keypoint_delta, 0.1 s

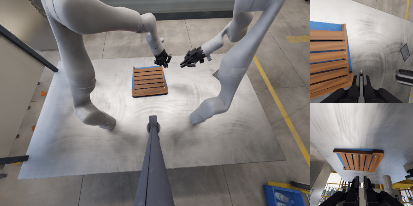R 207 589 530, -69 72 -5, 14 6 -99, 10. L 78 602 533, 40 92 2, 91 -40 7, 5. Camera 800, 0 93 36, 100 0 0

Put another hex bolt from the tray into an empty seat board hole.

R540509514516515498520517499 L513536531455520498462509498
